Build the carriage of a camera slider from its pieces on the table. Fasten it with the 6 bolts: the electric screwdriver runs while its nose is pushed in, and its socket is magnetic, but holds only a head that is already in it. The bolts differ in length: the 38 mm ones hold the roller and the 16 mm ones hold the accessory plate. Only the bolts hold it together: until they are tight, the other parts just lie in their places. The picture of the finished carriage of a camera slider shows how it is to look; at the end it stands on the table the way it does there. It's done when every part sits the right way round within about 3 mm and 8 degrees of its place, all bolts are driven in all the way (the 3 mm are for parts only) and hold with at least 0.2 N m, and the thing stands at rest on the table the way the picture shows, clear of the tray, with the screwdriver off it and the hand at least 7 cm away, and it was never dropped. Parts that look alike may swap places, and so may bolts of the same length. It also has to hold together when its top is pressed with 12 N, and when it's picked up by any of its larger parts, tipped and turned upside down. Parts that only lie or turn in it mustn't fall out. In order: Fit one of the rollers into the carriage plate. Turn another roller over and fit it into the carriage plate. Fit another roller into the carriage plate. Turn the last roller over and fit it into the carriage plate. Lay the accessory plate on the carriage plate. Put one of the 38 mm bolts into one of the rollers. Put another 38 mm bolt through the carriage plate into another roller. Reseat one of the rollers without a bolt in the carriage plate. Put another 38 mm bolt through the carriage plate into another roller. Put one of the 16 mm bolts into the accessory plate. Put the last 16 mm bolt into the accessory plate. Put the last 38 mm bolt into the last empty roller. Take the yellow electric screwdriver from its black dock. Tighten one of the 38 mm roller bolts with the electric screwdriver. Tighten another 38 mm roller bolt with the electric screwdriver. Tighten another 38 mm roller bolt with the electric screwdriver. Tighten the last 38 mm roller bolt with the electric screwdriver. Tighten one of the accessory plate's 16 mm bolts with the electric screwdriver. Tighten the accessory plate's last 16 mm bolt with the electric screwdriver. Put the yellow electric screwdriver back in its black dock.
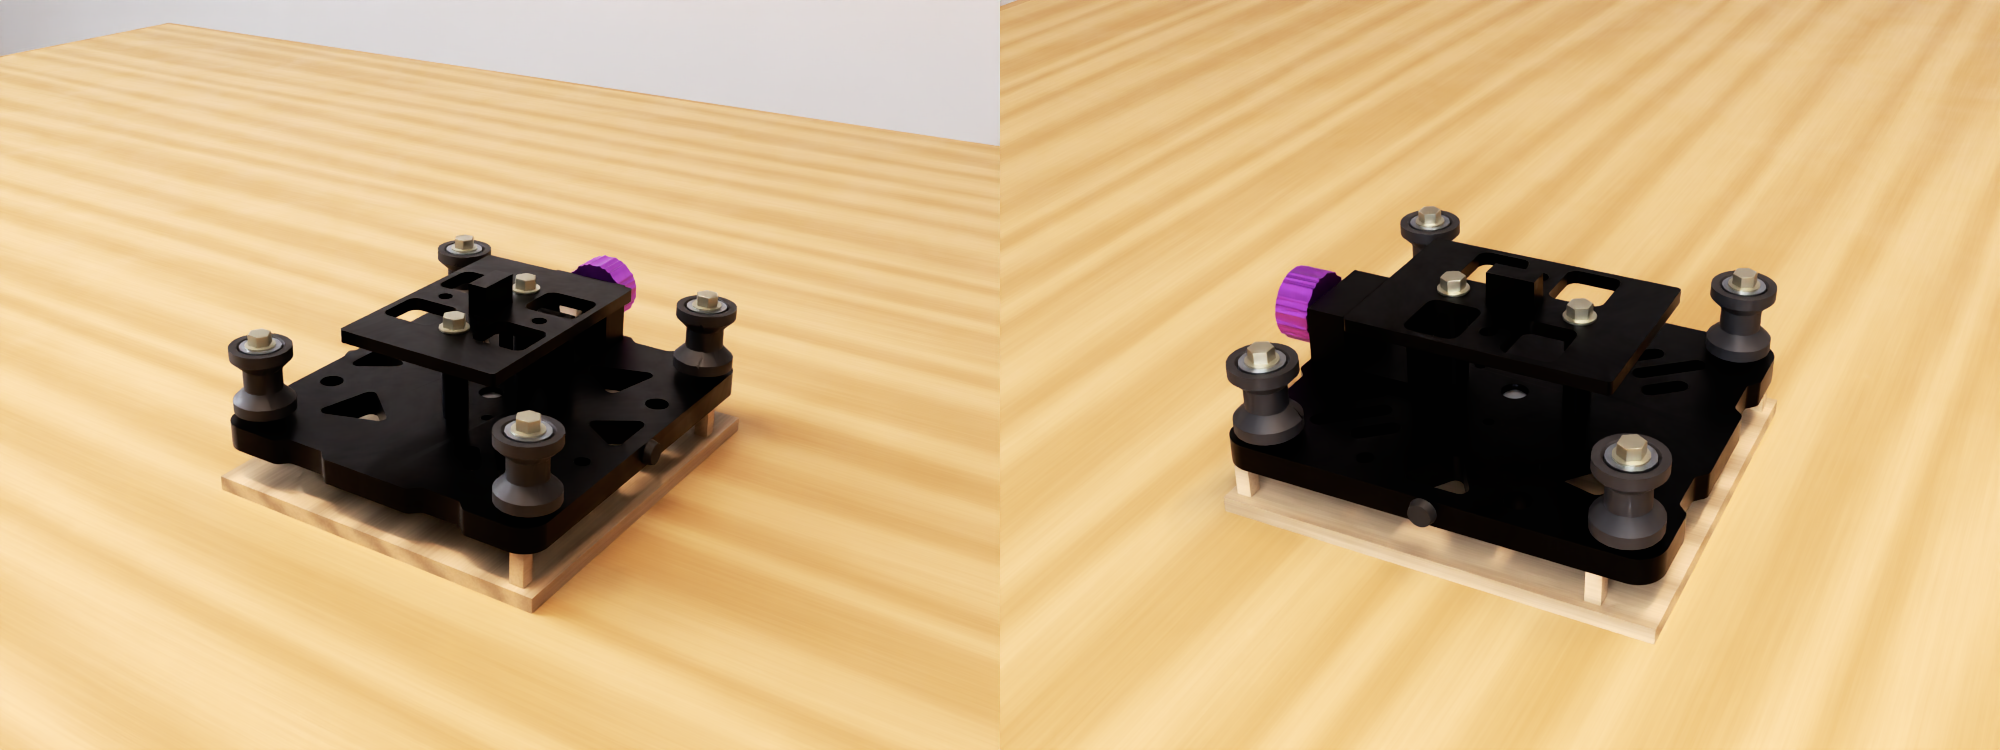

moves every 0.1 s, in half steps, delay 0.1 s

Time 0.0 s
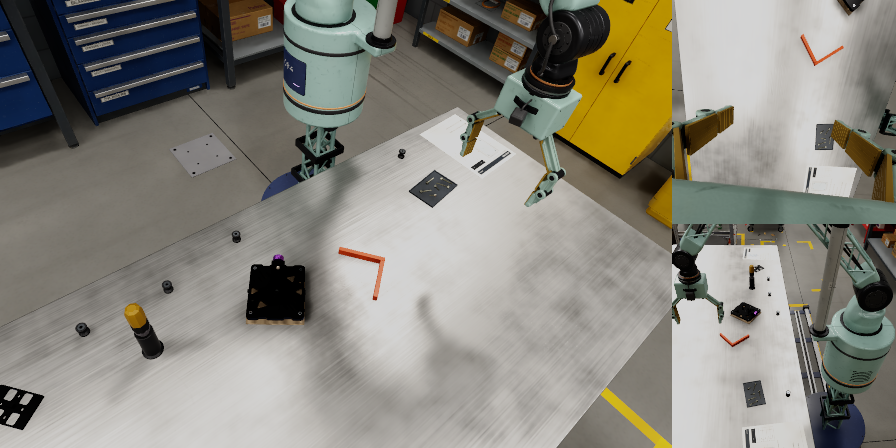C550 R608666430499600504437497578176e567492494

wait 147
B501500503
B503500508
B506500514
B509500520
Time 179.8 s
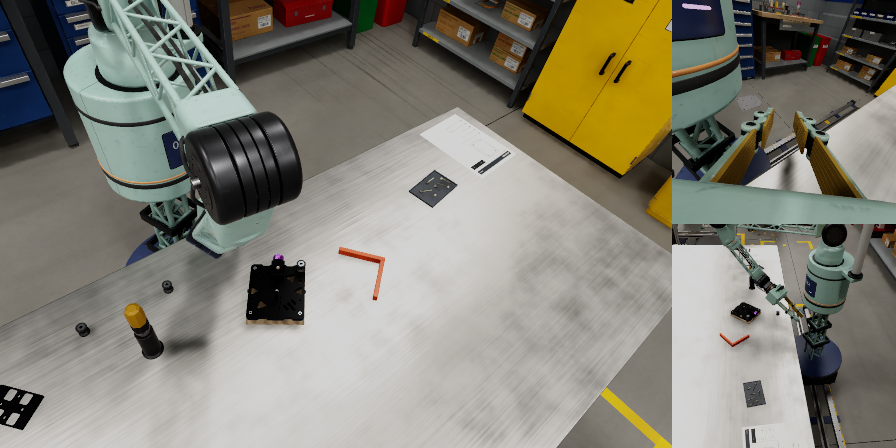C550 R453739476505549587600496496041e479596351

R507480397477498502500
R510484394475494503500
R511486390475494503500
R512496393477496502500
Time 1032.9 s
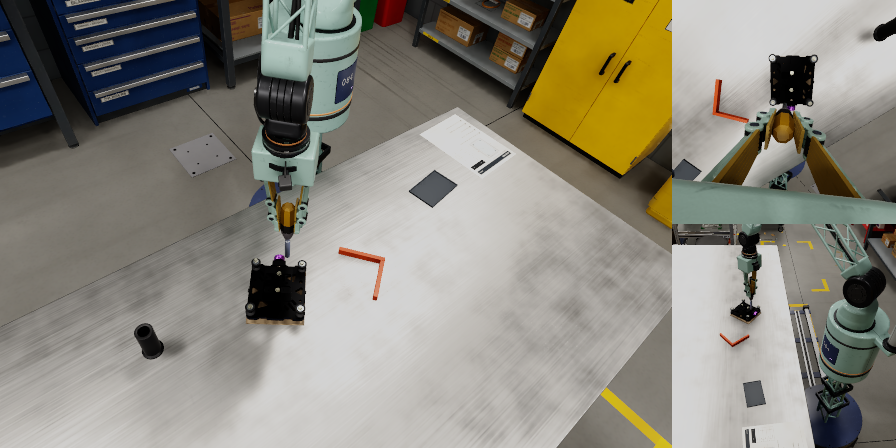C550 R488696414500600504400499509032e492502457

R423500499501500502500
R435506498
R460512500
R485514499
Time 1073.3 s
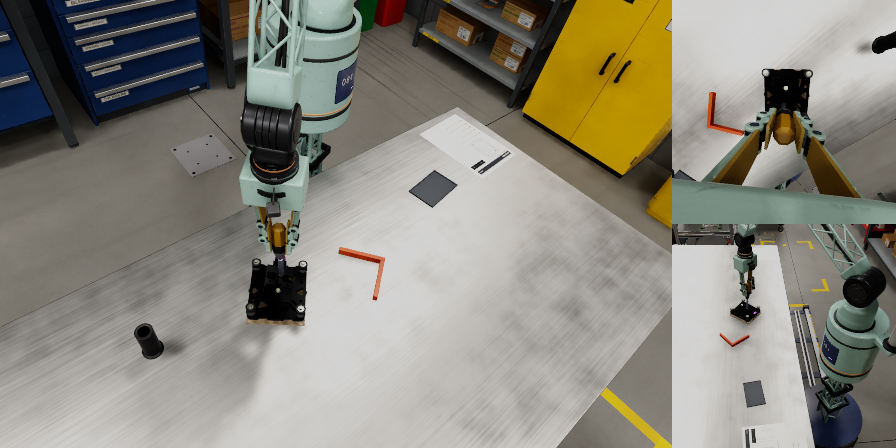C550 R487702403500600505400500509032e491511450

hold
hold
hold
hold
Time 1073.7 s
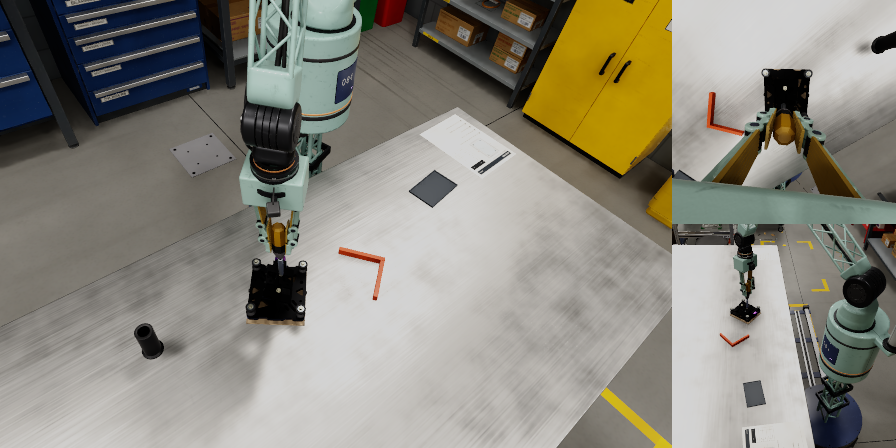C550 R487702403500600505400499509032e491511450

hold
hold
hold
hold
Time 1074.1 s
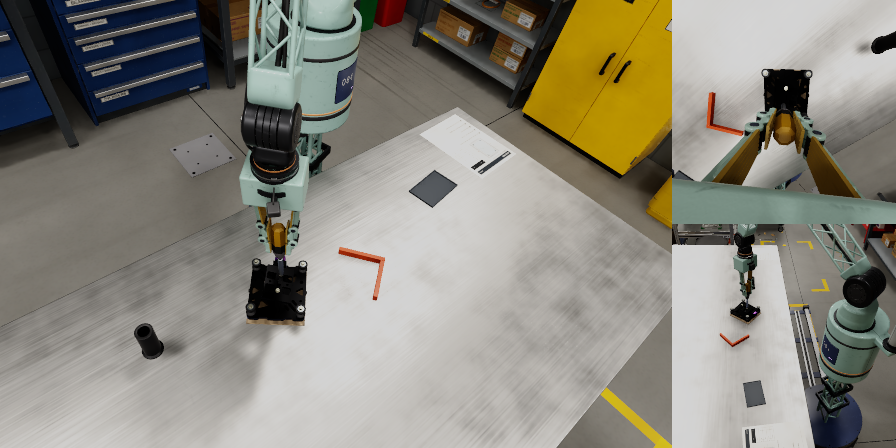C550 R487702403500600505400500509032e491511450

R499508503
hold
hold
hold
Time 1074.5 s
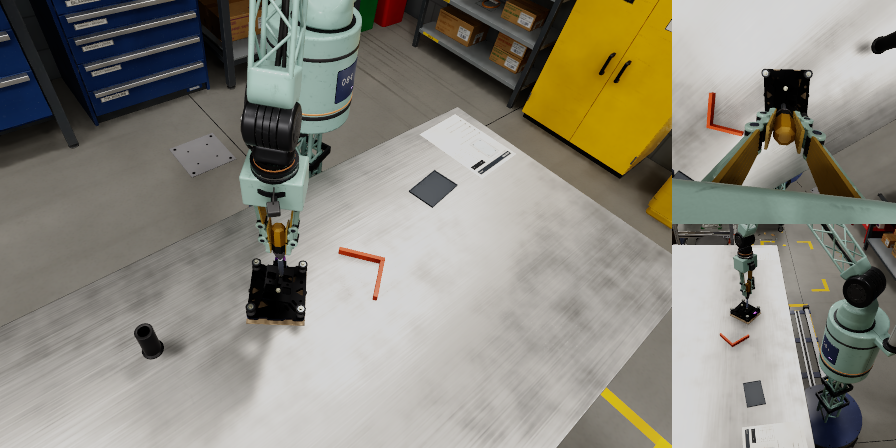C550 R487702403500600504400500509032e491511450

hold
R501506502
hold
hold
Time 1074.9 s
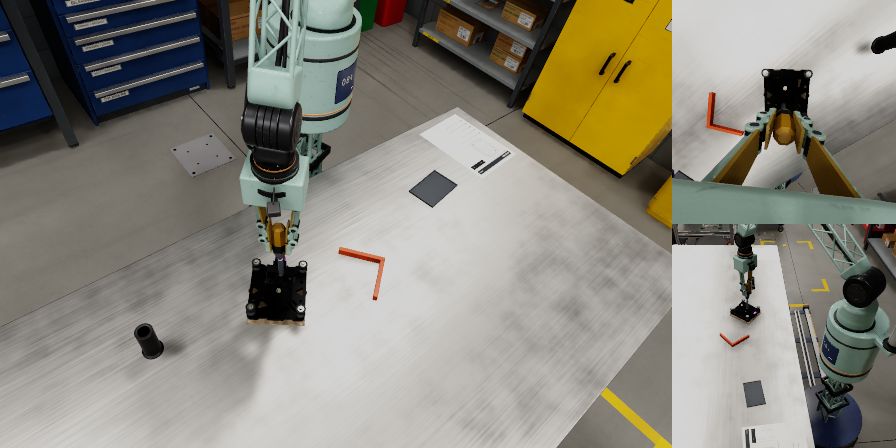C550 R487702403500600505400499509032e491511450

hold
R496510501
R499506503
R499506503
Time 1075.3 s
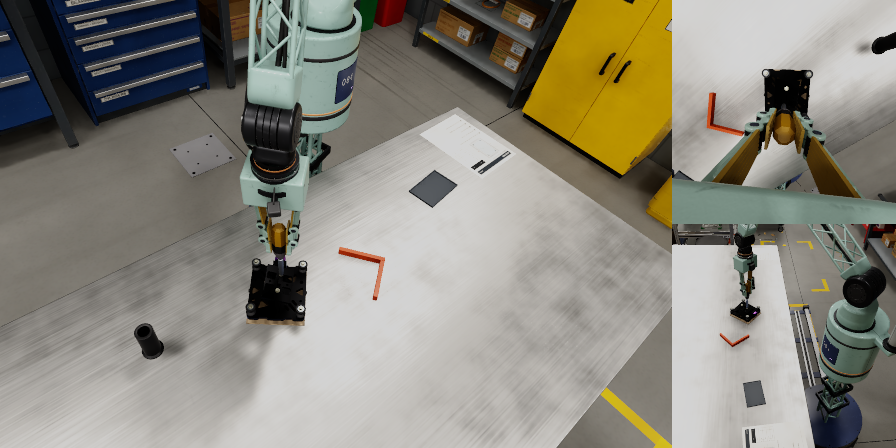C550 R487702403500600505400500509032e491511450

hold
hold
hold
hold
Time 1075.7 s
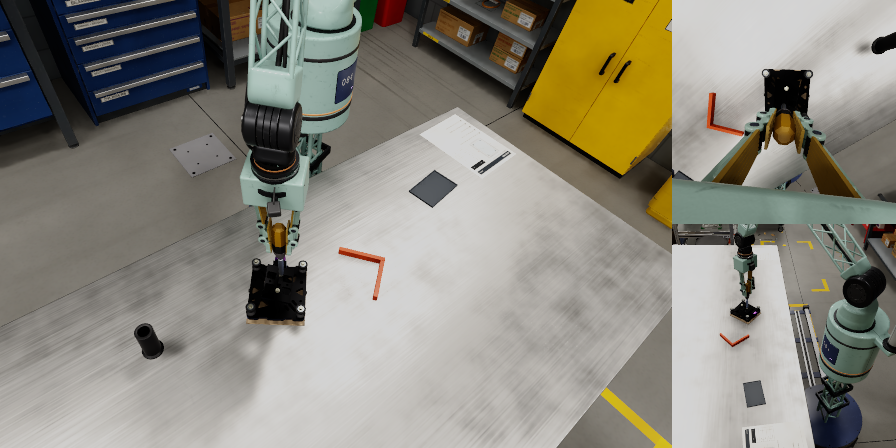C550 R487702403500600505400500509032e491511450

R499508503
hold
hold
R499510503
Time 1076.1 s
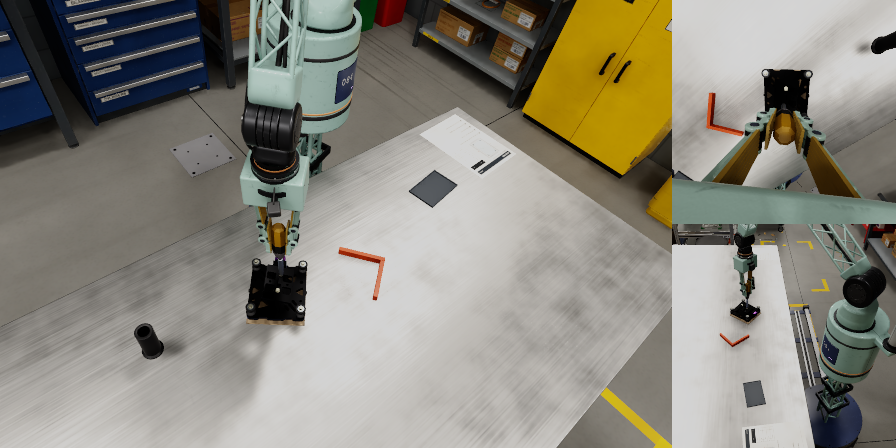C550 R487702403500600505400500509032e491511450

R499508503
hold
hold
hold
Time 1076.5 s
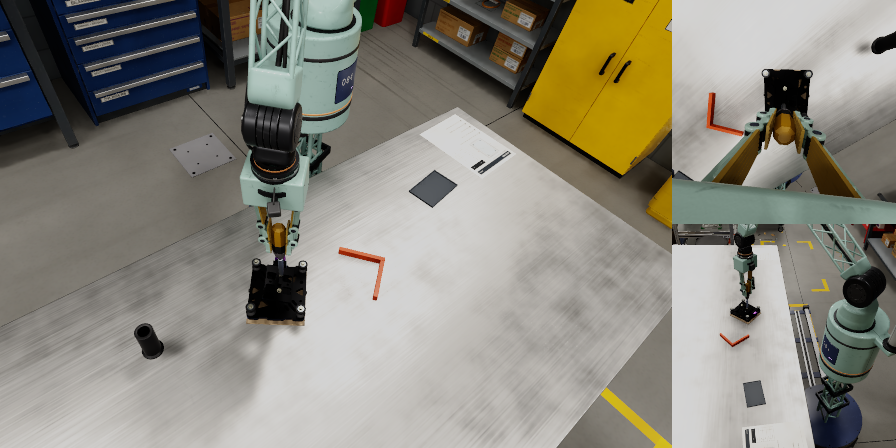C550 R487702403500600505400500509032e491511450

hold
hold
hold
hold
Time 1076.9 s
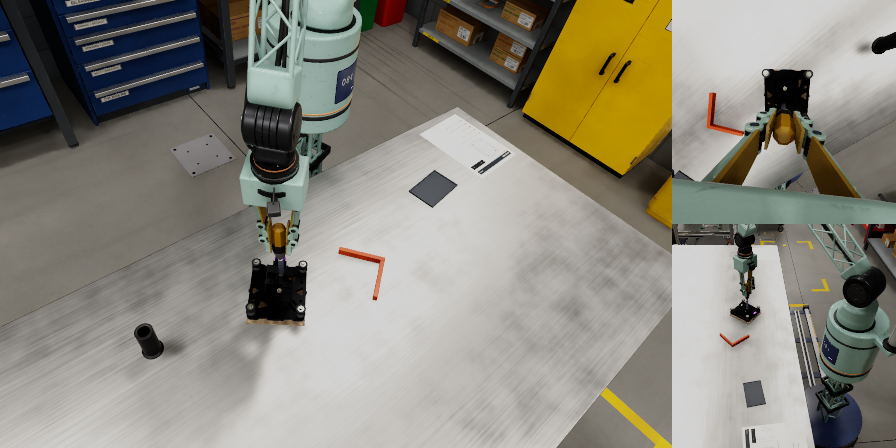C550 R487702403500600505400500509032e491511450

hold
hold
hold
hold
